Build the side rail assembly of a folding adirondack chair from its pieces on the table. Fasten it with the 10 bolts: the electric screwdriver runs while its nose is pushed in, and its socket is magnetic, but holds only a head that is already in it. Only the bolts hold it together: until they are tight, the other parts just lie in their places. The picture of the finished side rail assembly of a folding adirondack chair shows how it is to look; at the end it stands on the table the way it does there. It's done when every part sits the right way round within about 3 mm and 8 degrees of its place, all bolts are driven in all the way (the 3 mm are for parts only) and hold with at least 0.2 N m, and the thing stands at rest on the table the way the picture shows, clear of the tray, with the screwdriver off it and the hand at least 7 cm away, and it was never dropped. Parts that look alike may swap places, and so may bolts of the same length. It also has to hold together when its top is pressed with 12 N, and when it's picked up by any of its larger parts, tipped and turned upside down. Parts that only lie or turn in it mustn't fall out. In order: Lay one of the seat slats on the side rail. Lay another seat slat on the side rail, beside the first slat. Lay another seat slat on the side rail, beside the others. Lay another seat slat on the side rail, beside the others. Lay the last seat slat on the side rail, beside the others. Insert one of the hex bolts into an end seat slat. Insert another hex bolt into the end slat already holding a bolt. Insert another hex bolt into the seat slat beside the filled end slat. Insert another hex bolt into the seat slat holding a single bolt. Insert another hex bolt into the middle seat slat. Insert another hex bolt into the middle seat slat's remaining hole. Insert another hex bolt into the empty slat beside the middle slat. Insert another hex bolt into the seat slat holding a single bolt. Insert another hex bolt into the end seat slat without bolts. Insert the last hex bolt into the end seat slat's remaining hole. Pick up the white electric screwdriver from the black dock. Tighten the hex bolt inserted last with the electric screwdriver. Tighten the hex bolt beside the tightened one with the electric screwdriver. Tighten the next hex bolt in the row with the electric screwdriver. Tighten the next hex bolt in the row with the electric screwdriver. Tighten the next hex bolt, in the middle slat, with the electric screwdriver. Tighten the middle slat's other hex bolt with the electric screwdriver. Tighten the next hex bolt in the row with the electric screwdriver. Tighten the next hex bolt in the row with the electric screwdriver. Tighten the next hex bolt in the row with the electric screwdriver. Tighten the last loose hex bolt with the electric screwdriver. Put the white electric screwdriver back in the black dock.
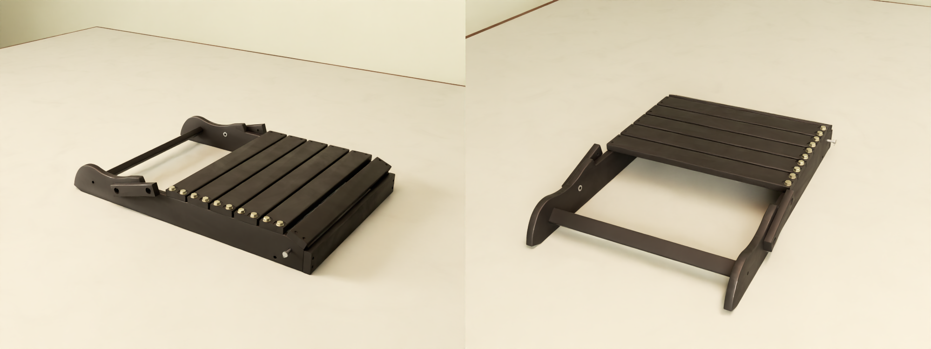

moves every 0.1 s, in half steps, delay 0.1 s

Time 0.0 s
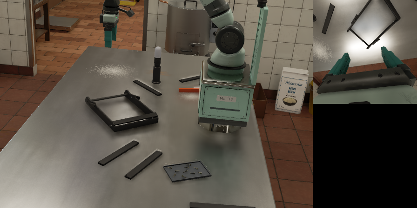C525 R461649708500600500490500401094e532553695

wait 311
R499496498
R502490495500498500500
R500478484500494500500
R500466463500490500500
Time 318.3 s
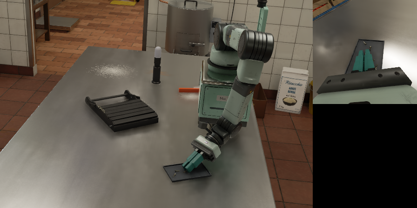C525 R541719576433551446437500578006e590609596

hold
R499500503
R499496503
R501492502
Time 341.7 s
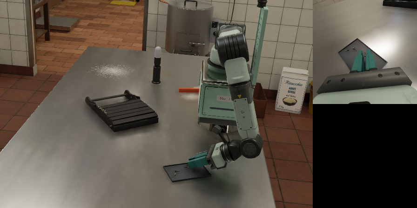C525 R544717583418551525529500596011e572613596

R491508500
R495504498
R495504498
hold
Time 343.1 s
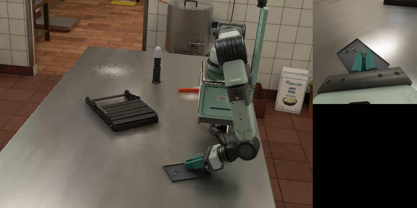C525 R542719583418551525529500596007e571615596

R500502500499500498504
hold
R500502500500500500500
hold
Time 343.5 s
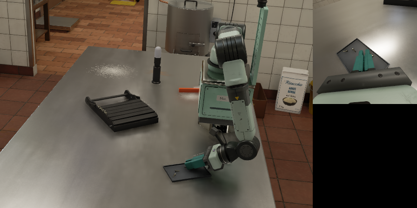C525 R542719583418551525529500596007e571615596

R500500500
R500498500
R498494501
R498490501
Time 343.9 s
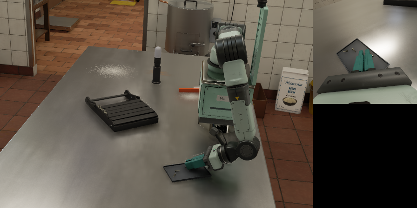C525 R542719583418551525529500596007e571615596

R498490501
hold
hold
hold
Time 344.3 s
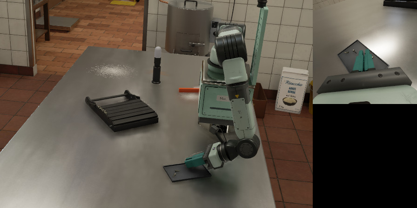C525 R542717584418551525529500596007e570613597

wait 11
R497492502497504499500
R490480503495508498500
R479460507487520501500
R466446510478532501500
R449440515467548503500
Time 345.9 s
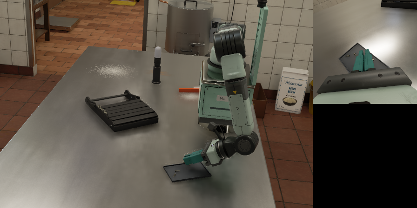C525 R539712585420553529538507592007e566606599

R437444522461560504500
R427454530457568509500
R420462538455574514500
R422470542457576517500
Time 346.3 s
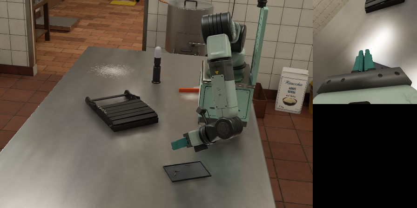C525 R526701590434561545572532562007e553595606

R426474540458576519500
R430480539461574520500
R426484544462576522500
R428488548464576525500e443484541
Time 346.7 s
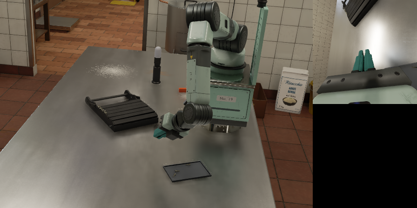C525 R510696599453568557584554504007e542590614

R431490548465576527500
R437492552467576528500
R441494554469576527500
R442496556470576528500
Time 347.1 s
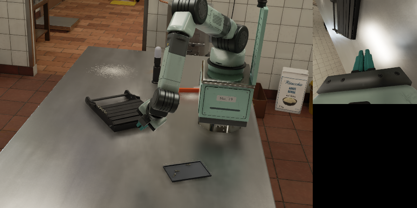C525 R498694608470574560563563454007e535587621

R439496560471578530500
R442496560474578531500
R445498561477578532500
R447500565477580532500
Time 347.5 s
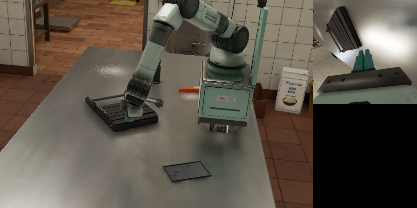C525 R485693622488582556506556418007e526583631

R452502569478580531500
R454502572481580531500
R457502570481578531500
R457506570483578530500
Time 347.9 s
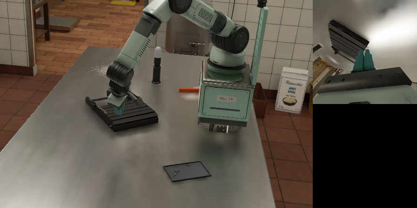C525 R475694637498588547446539425007e521581640

R457512570483578530500
R460524571485580531500e473504538
R468532569487576530500
R475540562490566527500
